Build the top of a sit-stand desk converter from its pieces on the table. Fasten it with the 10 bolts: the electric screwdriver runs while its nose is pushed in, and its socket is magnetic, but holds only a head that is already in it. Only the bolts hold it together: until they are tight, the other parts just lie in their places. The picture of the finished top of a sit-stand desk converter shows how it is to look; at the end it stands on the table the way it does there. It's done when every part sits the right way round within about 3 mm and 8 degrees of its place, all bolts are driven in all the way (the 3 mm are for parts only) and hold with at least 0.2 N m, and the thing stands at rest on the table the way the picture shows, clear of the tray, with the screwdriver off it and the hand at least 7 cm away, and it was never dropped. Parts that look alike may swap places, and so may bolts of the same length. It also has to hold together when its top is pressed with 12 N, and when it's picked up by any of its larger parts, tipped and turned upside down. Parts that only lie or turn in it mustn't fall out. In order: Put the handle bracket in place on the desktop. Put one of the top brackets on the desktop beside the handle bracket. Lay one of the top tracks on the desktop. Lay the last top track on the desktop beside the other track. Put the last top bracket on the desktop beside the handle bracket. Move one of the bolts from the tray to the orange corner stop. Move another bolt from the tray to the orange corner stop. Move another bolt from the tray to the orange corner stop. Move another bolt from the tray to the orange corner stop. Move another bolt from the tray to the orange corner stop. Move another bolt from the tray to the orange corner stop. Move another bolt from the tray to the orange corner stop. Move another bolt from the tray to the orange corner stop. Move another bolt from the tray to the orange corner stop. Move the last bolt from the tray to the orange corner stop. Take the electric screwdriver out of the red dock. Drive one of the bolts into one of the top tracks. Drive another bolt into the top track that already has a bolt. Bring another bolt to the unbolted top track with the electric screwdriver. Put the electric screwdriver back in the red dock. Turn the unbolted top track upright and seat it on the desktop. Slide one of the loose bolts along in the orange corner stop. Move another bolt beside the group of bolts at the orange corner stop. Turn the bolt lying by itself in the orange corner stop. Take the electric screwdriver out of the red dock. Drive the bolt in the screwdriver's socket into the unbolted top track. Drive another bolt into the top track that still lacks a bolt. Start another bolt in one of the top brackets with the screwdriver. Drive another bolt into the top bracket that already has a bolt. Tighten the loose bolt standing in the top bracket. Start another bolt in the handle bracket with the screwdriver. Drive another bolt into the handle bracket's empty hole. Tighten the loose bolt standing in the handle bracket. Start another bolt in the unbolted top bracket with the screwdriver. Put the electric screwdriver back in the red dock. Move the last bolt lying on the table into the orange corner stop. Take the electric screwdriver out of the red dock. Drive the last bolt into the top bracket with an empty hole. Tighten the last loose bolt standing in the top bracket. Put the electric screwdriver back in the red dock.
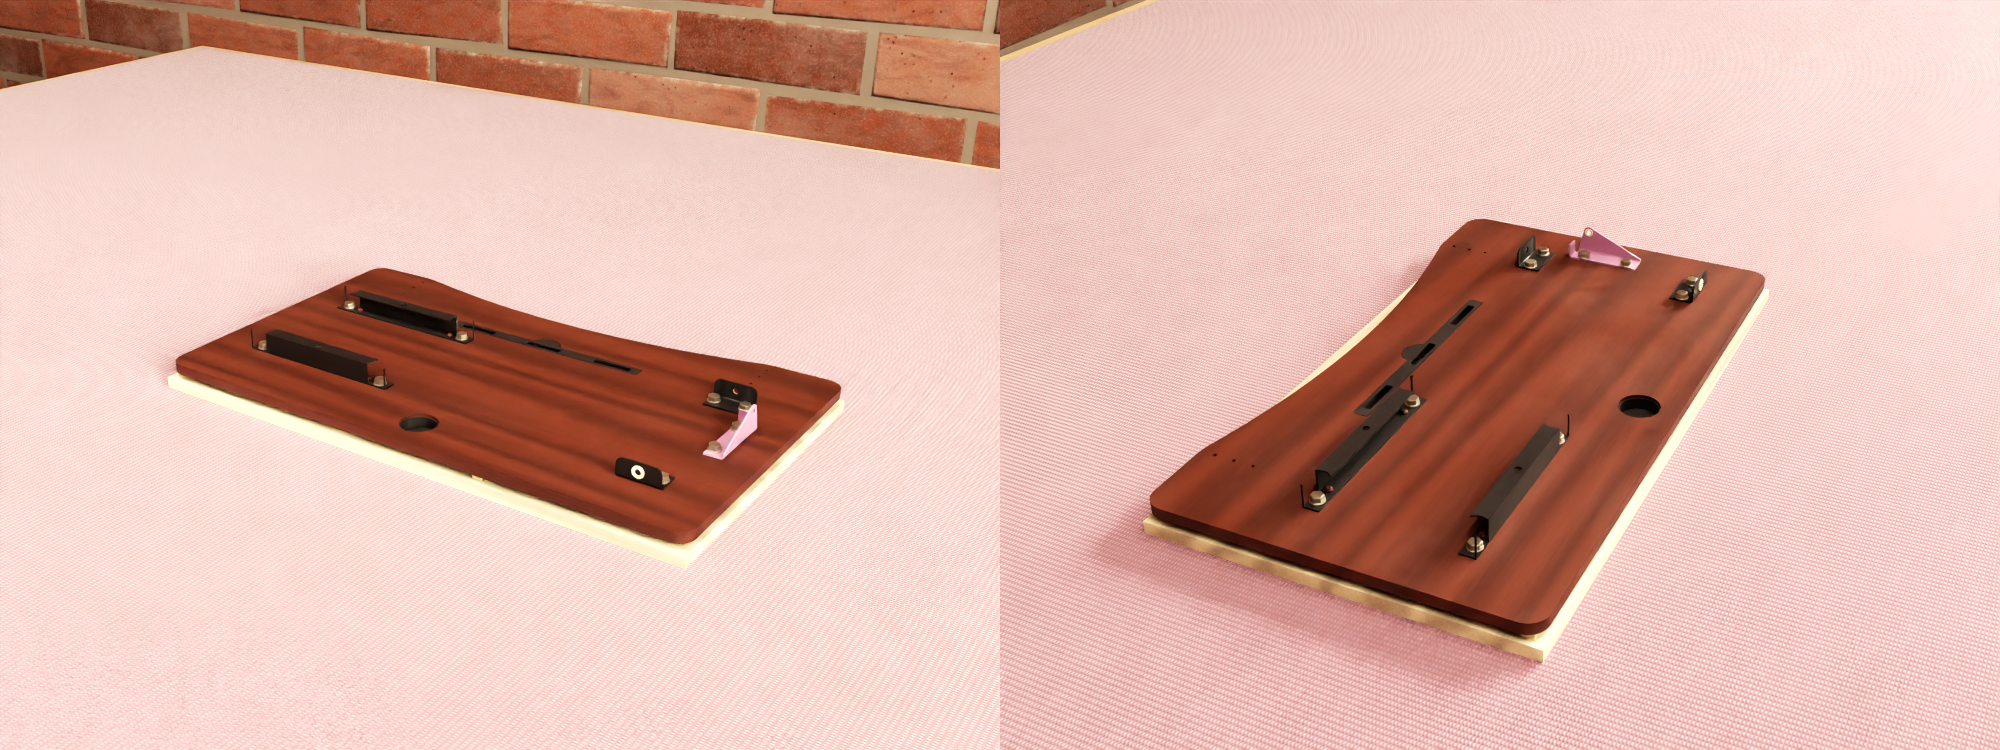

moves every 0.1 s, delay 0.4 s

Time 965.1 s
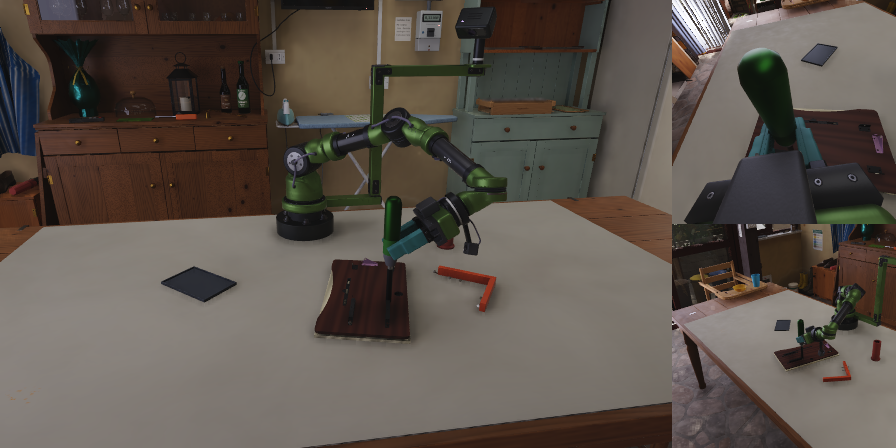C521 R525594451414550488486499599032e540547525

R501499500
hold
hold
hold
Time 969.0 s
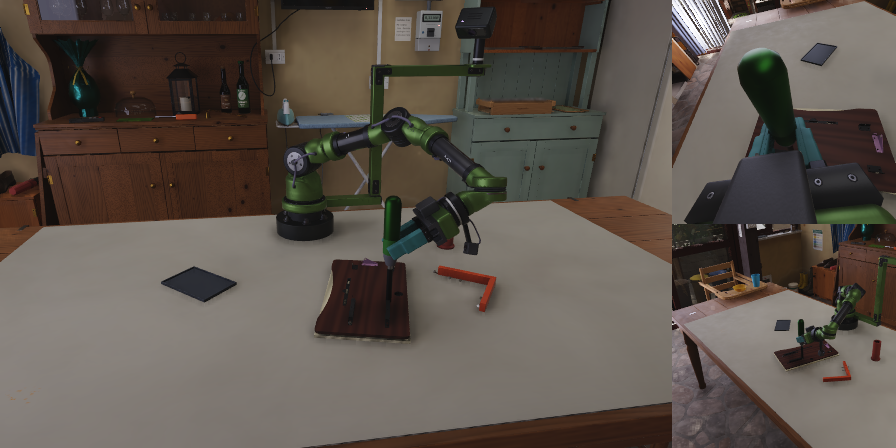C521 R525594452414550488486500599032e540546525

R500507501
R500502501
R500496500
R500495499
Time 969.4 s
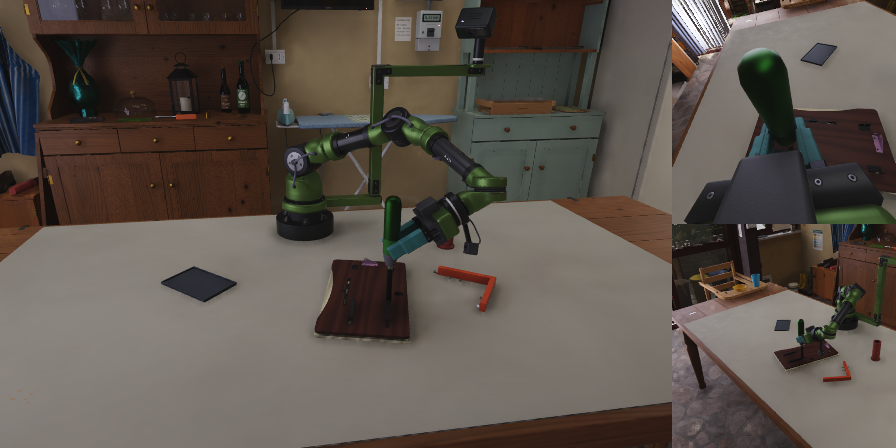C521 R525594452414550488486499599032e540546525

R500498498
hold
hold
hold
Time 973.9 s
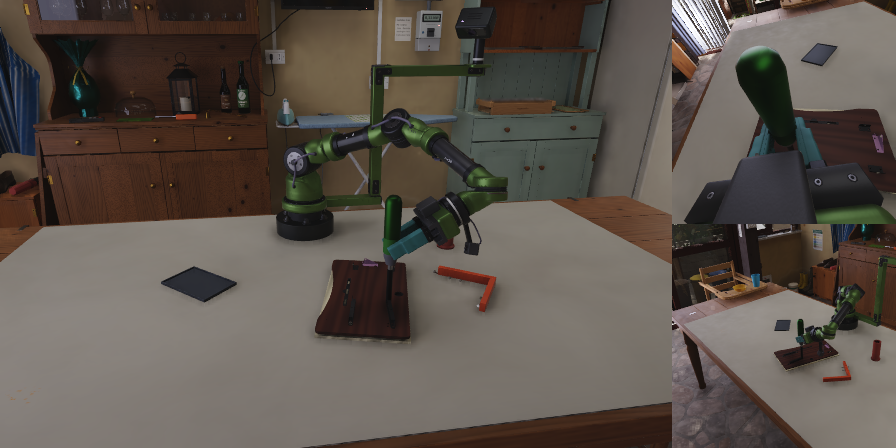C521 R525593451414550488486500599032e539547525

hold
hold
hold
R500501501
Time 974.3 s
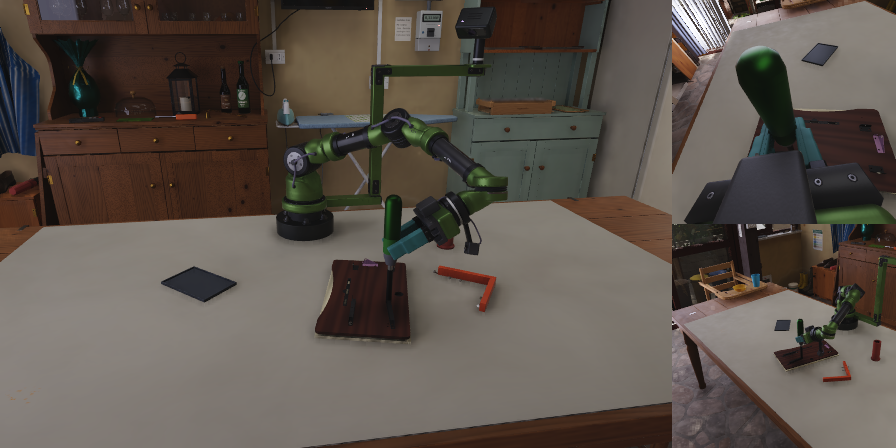C521 R525593451414550488486500599032e539547524

R500496501
R500491501
R500490500
R501495501
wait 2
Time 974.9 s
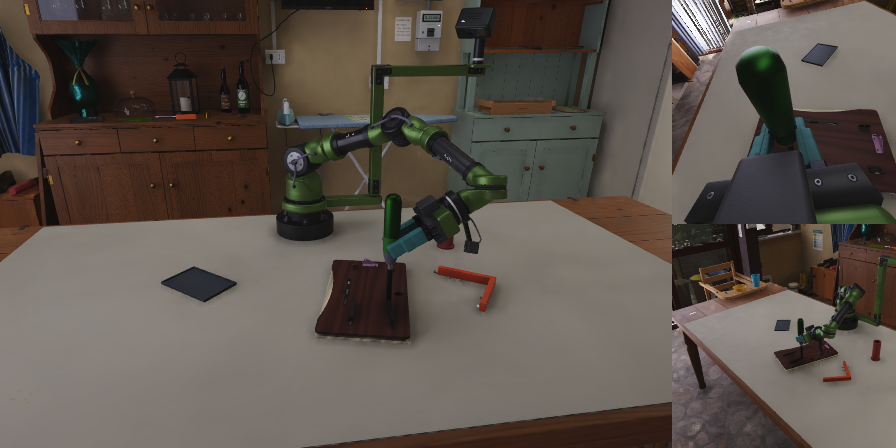C521 R525592451414550488486500599032e539546525

hold
hold
hold
hold
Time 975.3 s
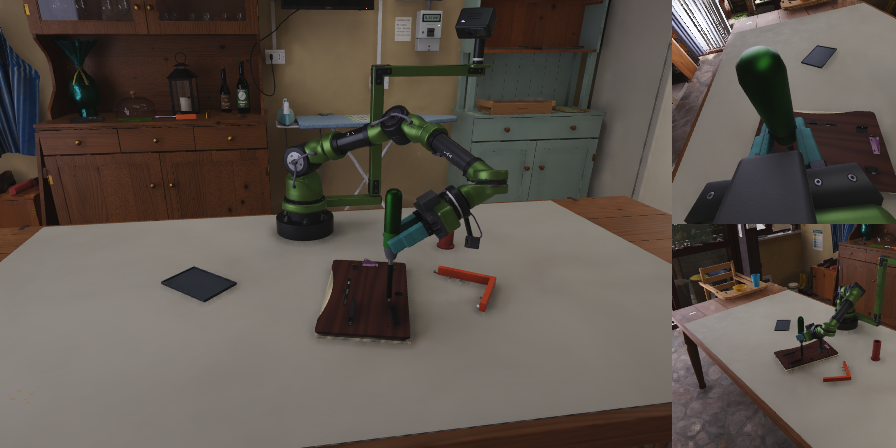C521 R525591451414550488486500599032e539545525

hold
R500500500
R500502500
R500504500
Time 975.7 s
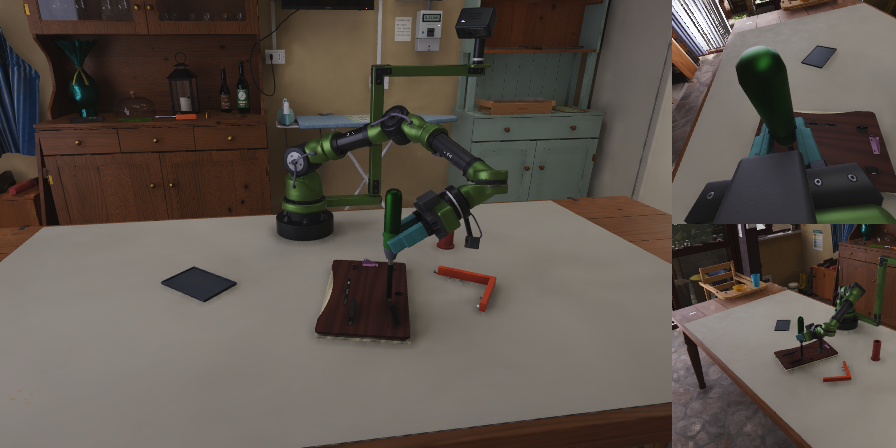C521 R525591451414550488486500599032e539545525

R500505500
R500505500
R500505500
R500507500
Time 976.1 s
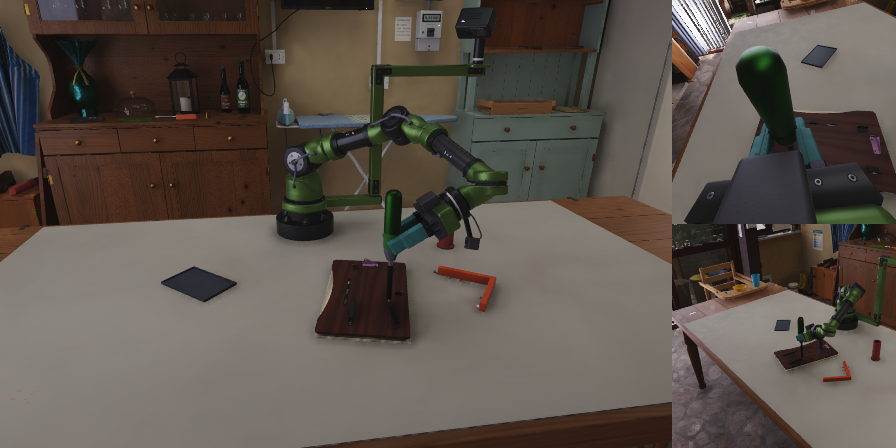C521 R525591451414550488486500599032e539545525

hold
hold
hold
R500502501
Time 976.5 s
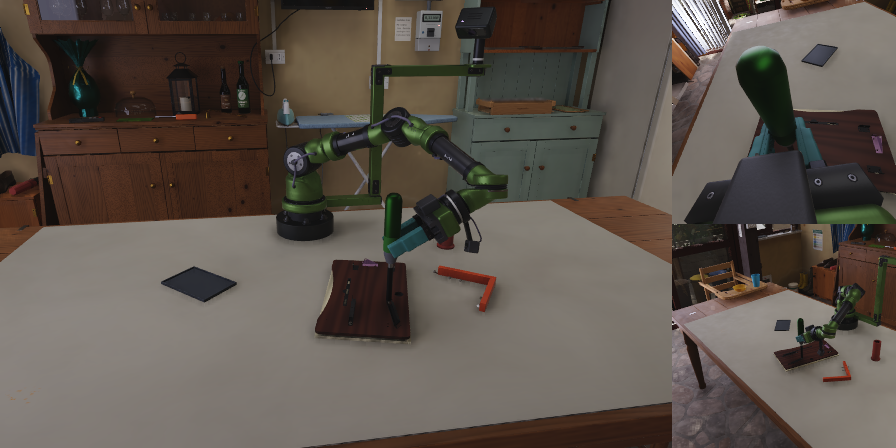C521 R525593451414550488486500599032e539546525

hold
hold
hold
hold
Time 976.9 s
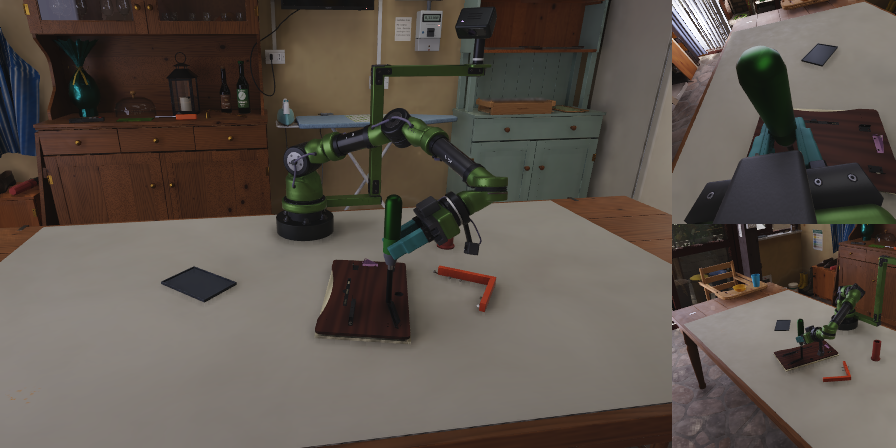C521 R525593451414550488486500599032e540547525

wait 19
R500499500
R500493500
R500490501
R499492501
hold
R499499500
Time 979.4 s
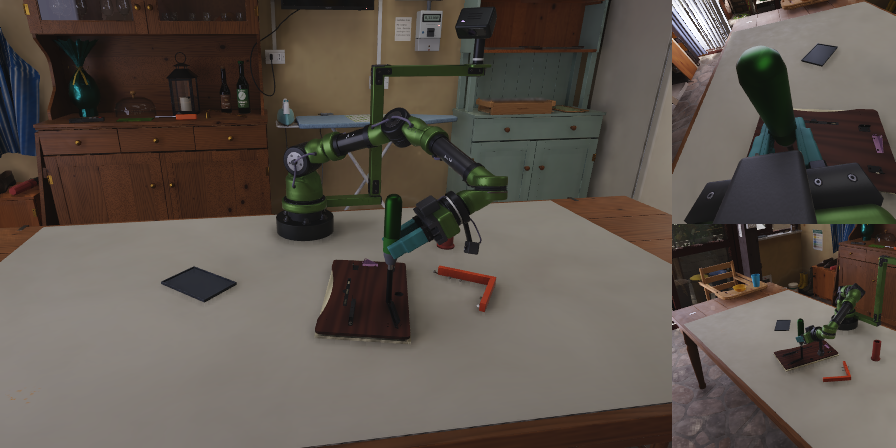C521 R525593451414550488486500599032e540547525

hold
hold
hold
hold
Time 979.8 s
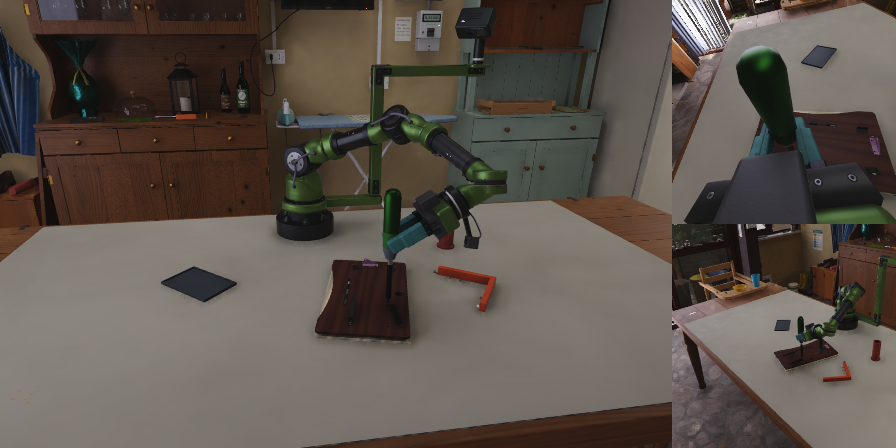C521 R525591451414550488486500599032e539545525

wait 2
R500500500
R500503500
R500505500
R500505500
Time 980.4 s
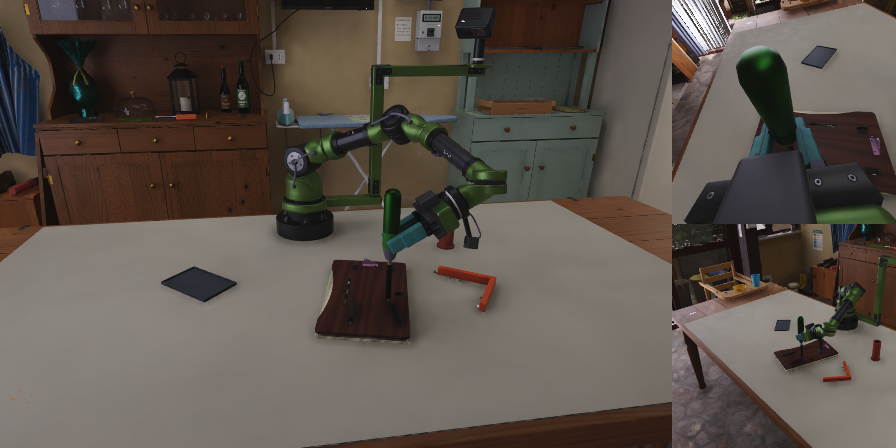C521 R525591451414550488486500599032e539545526

R500504500
R500504500
R500503500
R500503500
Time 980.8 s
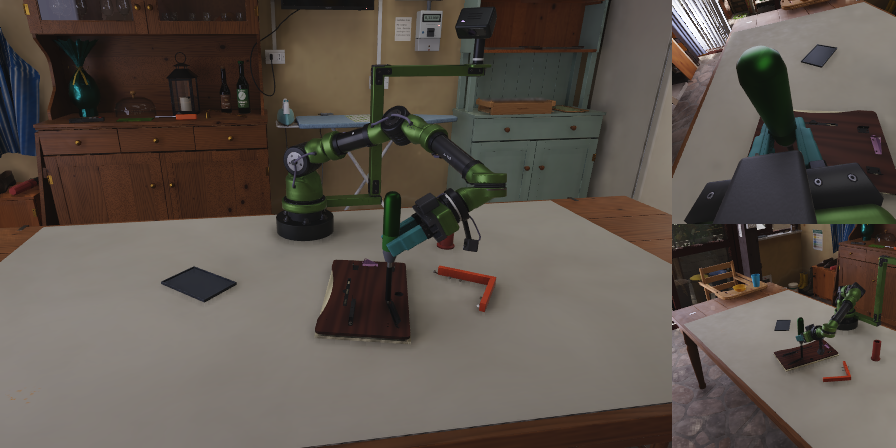C521 R525592451414550488486500599032e539546525

hold
hold
hold
hold
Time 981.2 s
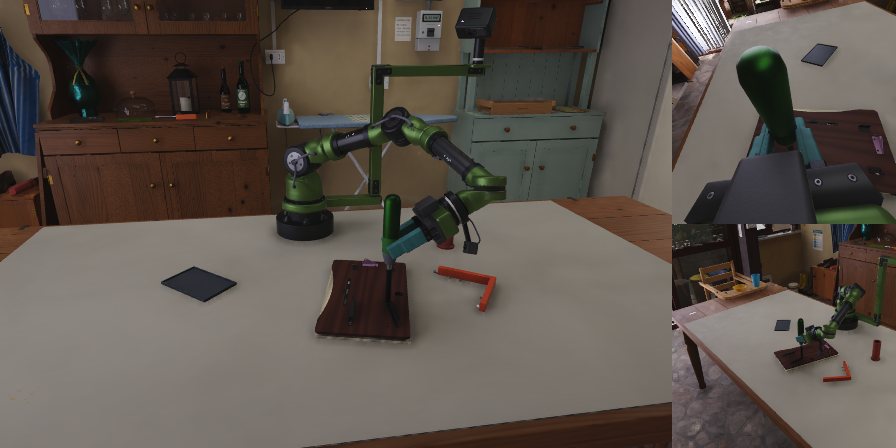C521 R525593451414550488486500599032e540546525

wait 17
Re504504503
hold
hold
hold
hold
R500497500
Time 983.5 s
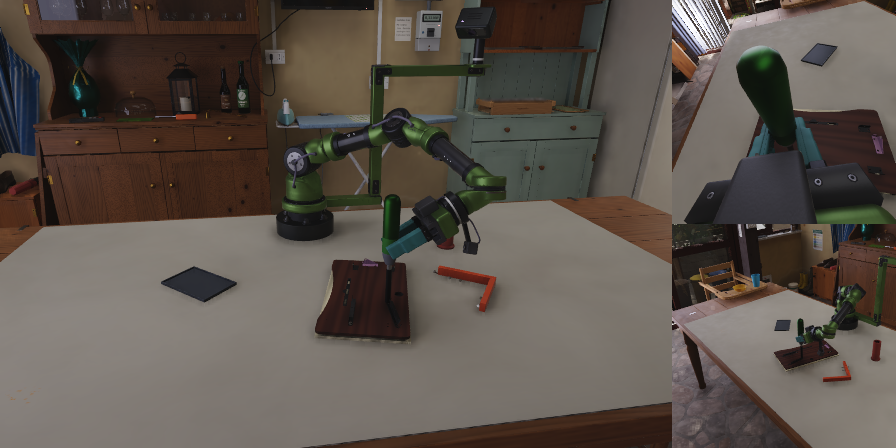C521 R525593451414550488486500599032e540547526

R500490500
R500490499
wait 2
R500499500
hold
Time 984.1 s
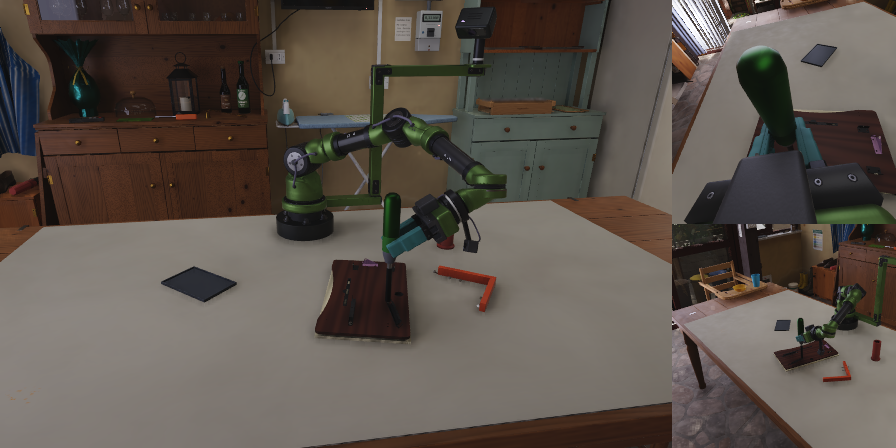C521 R525592451414550488486500599032e540546526

hold
hold
hold
hold
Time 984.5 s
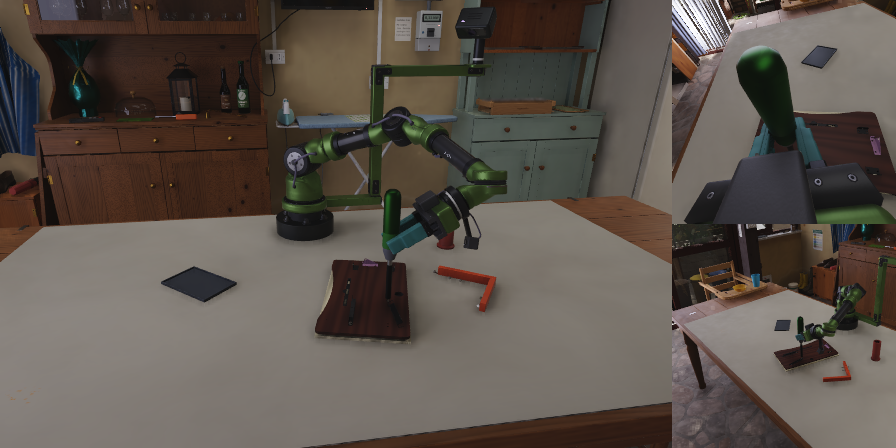C521 R525591451414550488486500599032e540546526

hold
R500502500
R500504500
R500505500
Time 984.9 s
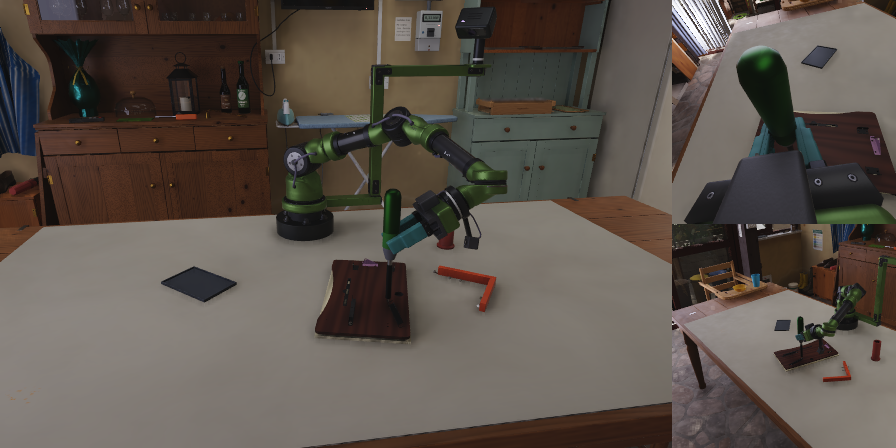C521 R525591451414550488486500599032e540546526

R500505500
R500505500
R500504500
hold
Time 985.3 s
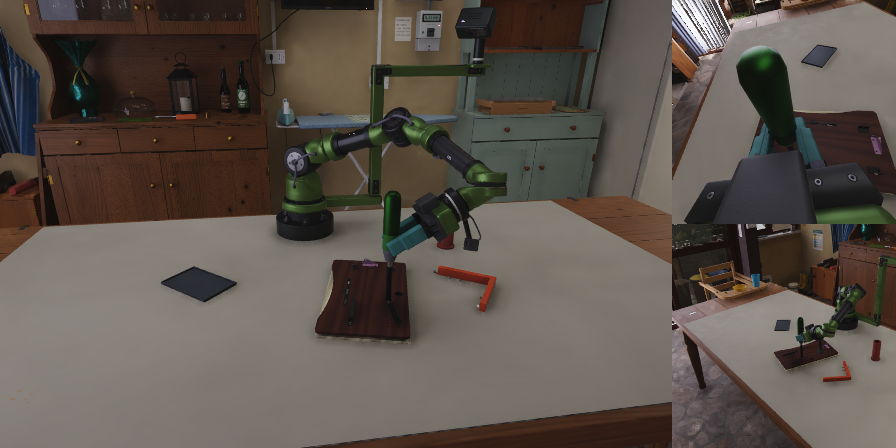C521 R525592451414550488486500599032e540547526

hold
hold
hold
hold
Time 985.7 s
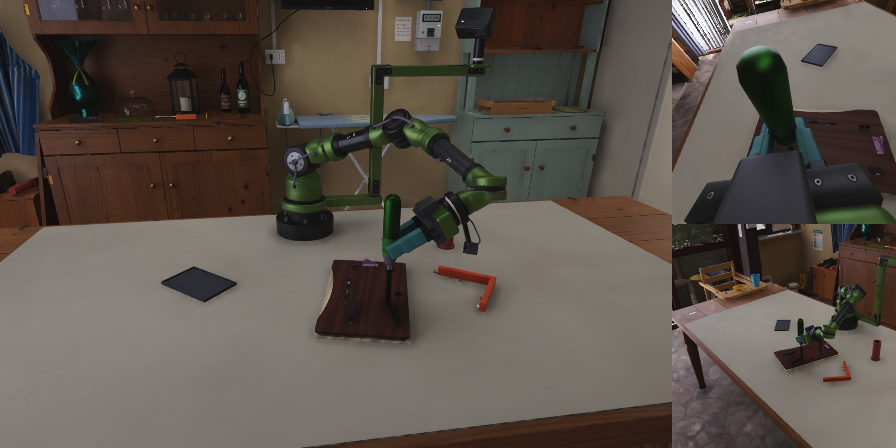C521 R525593451414550488486500599032e540547526

hold
hold
hold
hold
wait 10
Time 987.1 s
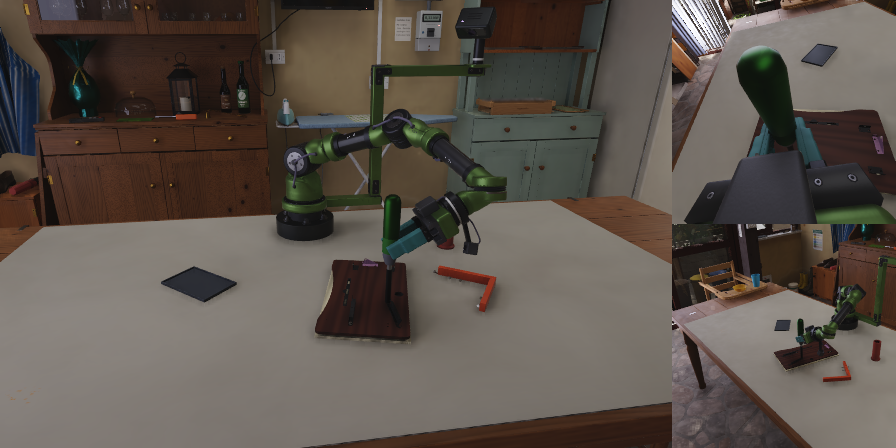C521 R525593451414550488486500599032e540547526

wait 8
R500499500
R500492500
R500490500
R501492500
hold
hold
R500500500
hold
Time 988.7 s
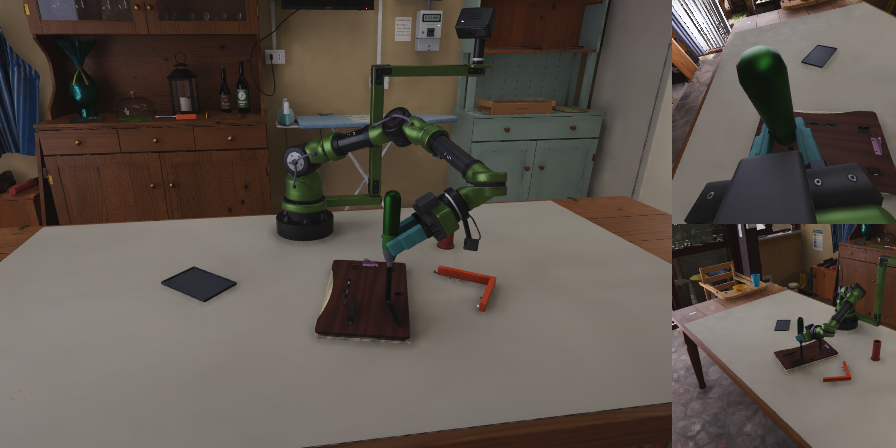C521 R525591451414550488486500599032e540546526

hold
hold
hold
hold
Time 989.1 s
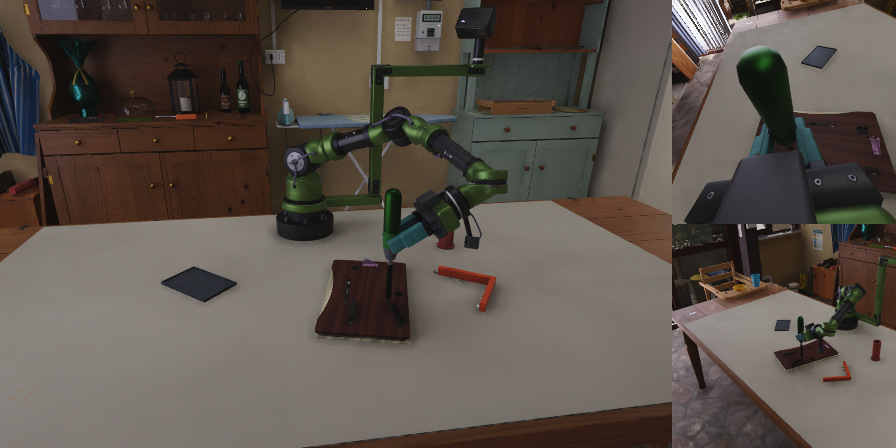C521 R525591451414550488486500599032e540546526

R500501500
R500503500
R500506500
R500508500
R500508501
R500509501
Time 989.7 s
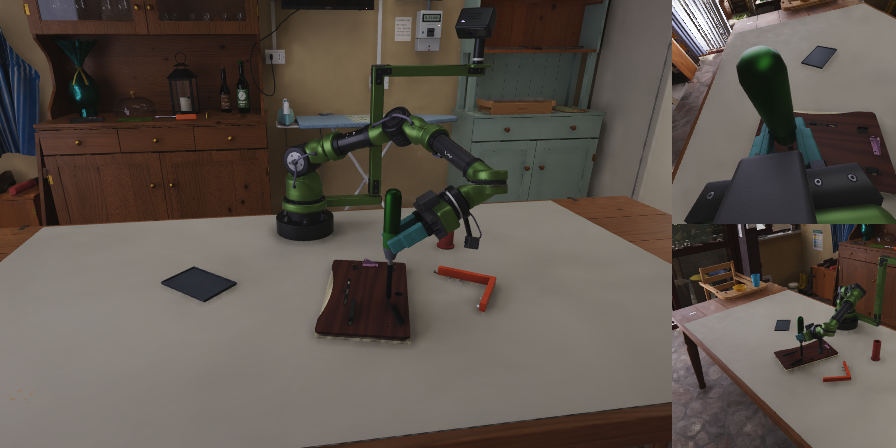C521 R525591451414550488486500599032e540546526

R500505500
hold
hold
hold
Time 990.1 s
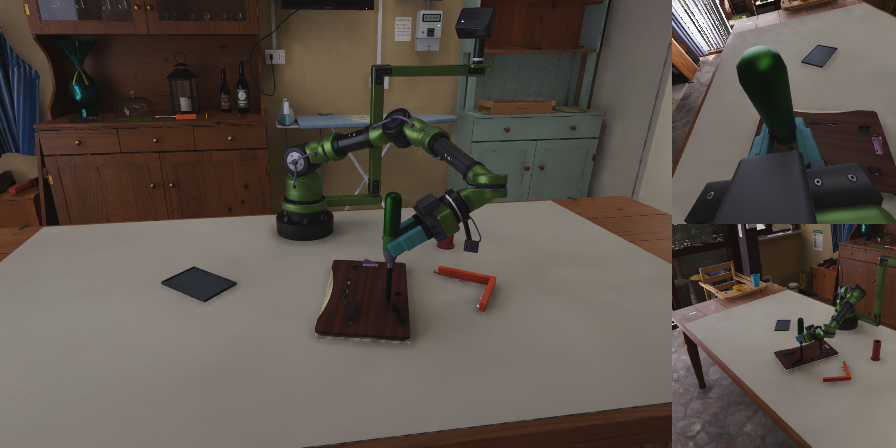C521 R525593451414550488486500599032e540547526

hold
hold
hold
hold
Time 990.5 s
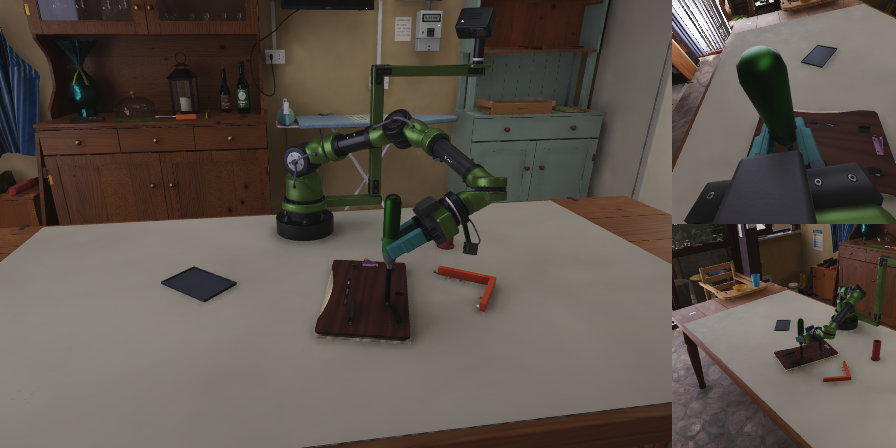C521 R525593451414549488486500599032e541548526

hold
hold
hold
hold
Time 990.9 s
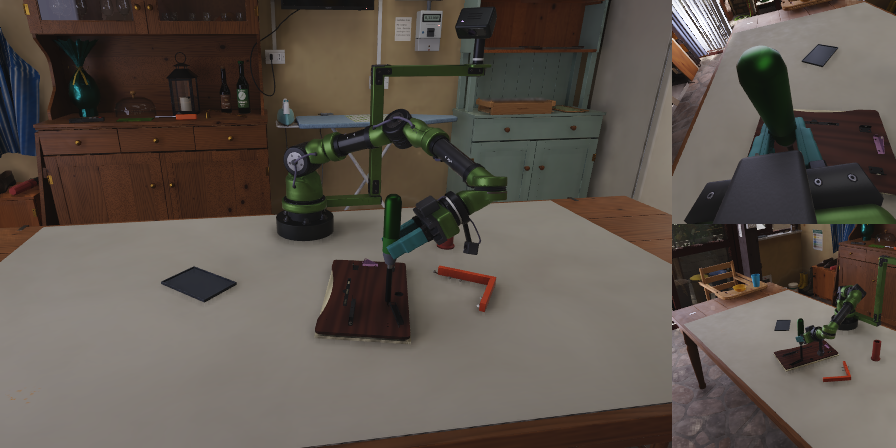C521 R525593451414550488486500599032e540548526

hold
hold
hold
hold
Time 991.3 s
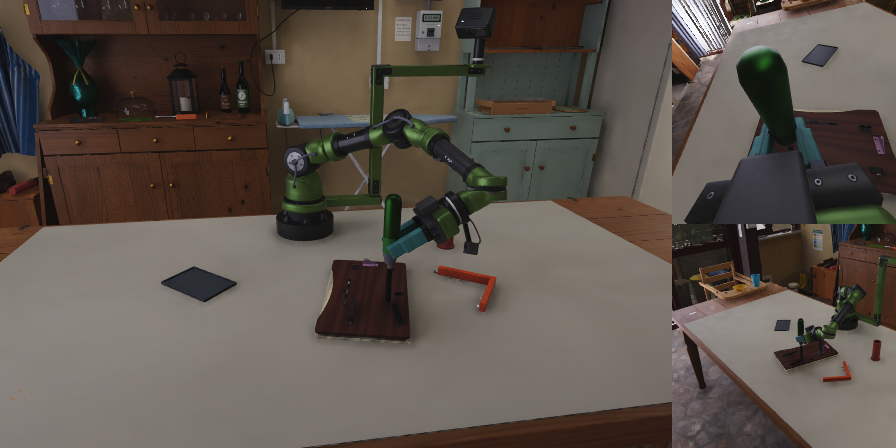C521 R525593451414550488486500599032e540548526

hold
hold
hold
hold
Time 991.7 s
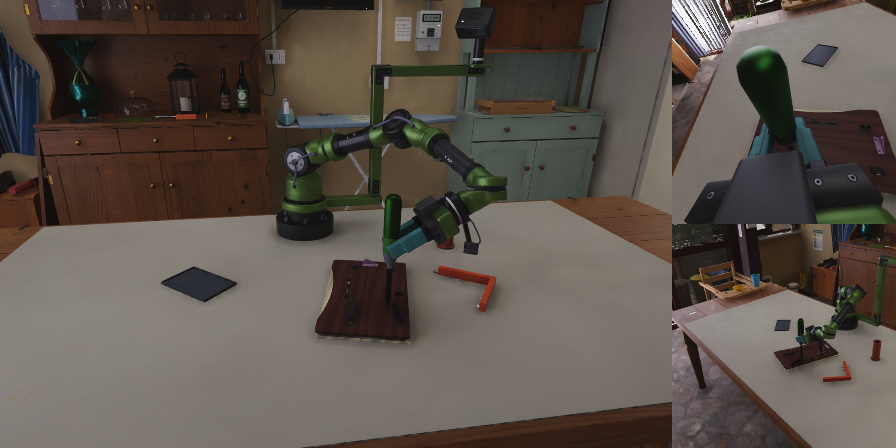C521 R525593451414550488486500599032e540548526

hold
hold
hold
hold
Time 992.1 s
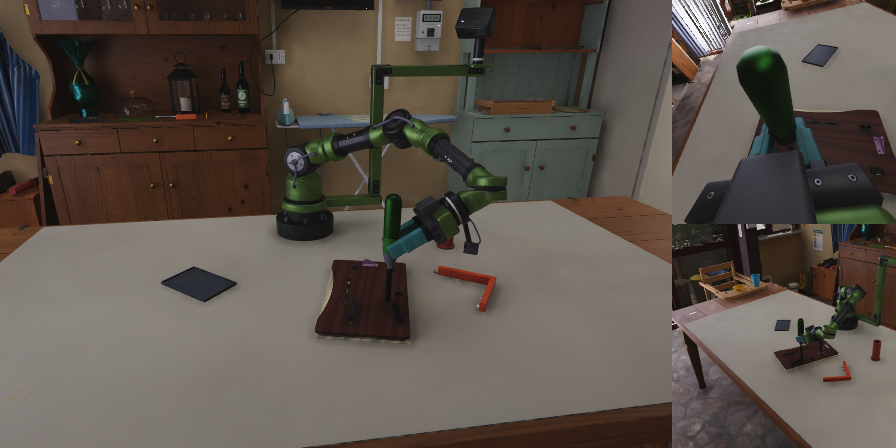C521 R525593451414550488486500599032e540548526

hold
hold
hold
R500503501
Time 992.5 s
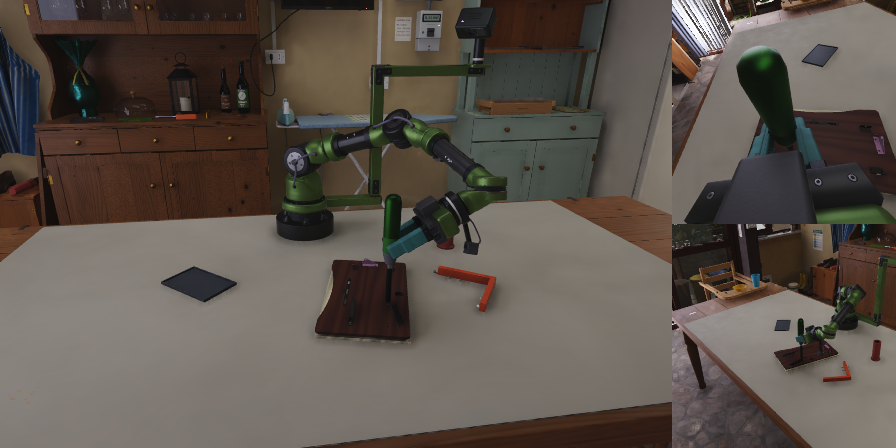C521 R525593451414550488486500599032e540548526

R500497501
R500491501
R500492500
R500495499
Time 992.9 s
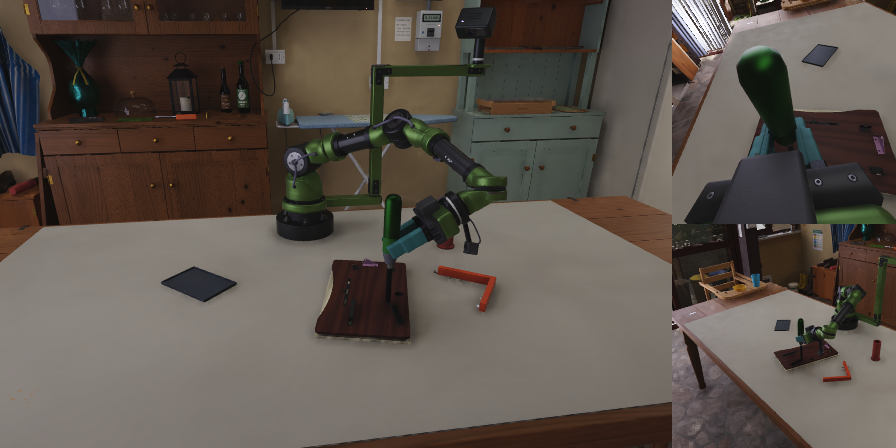C521 R525593451414550488486500599032e540548526

hold
hold
hold
hold
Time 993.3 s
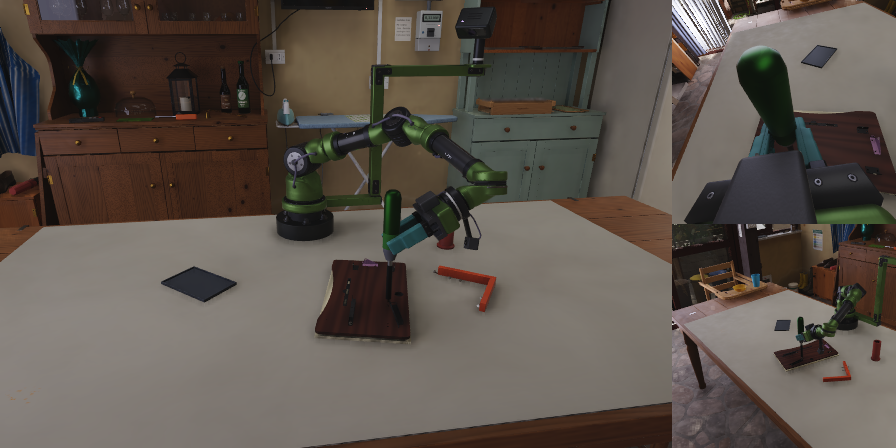C521 R525591451414550488486500599032e540546526

hold
hold
hold
hold
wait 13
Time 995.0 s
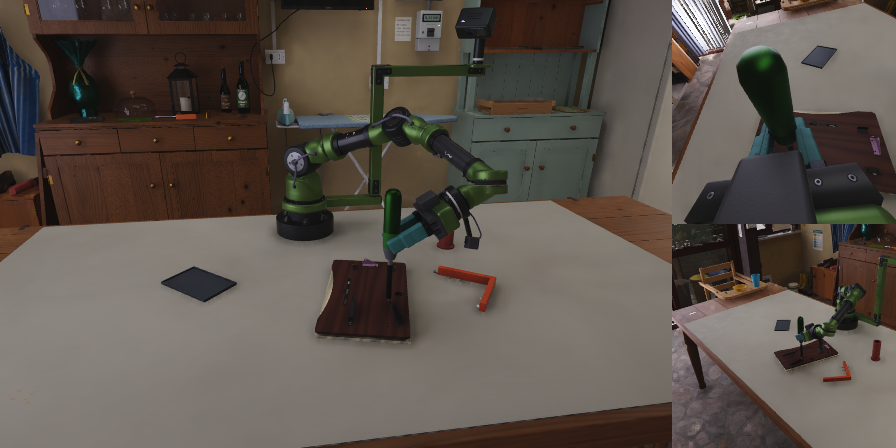C521 R525591451414550488486500599032e540546526

hold
hold
hold
hold
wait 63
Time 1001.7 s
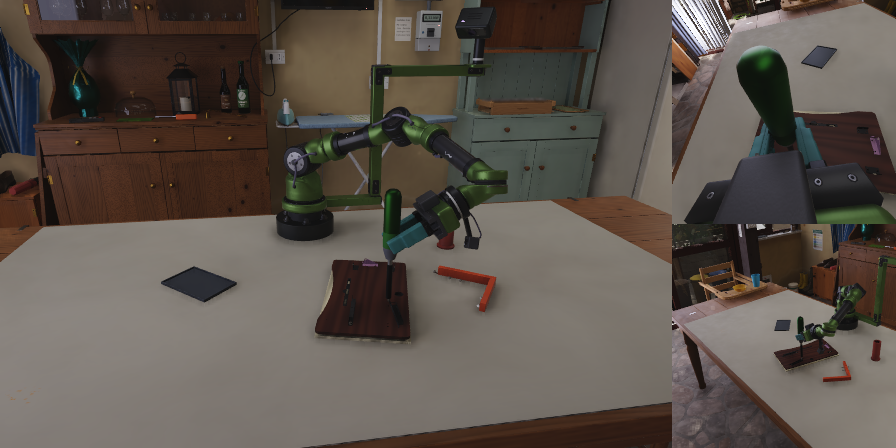C521 R525591451414550488486500599032e540546526

hold
hold
hold
hold
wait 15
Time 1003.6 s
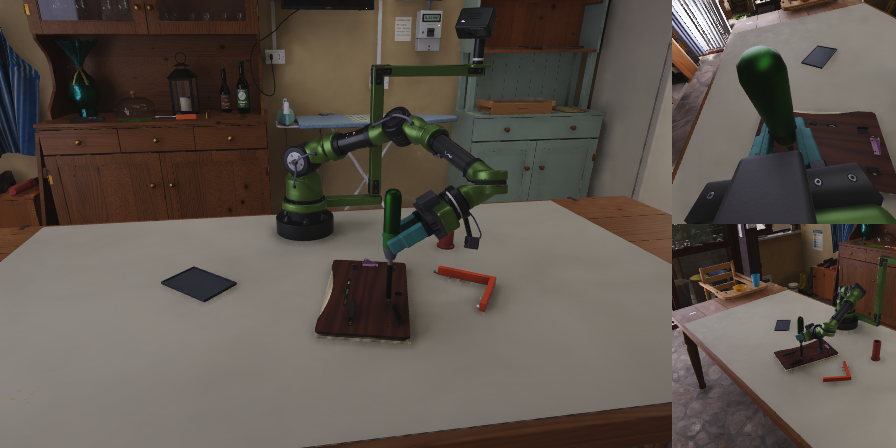C521 R525591451414550488486500599032e540546526

hold
hold
hold
hold
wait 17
